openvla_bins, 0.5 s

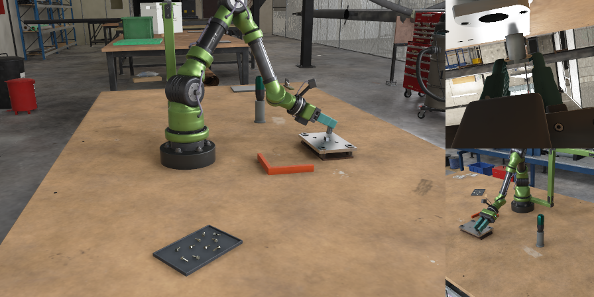R 360 -89 1408, 88 38 30, -19 -30 93, 29. Camera 1199, -2 -95 -32

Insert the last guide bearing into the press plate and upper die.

123 131 128 132 138 99 0
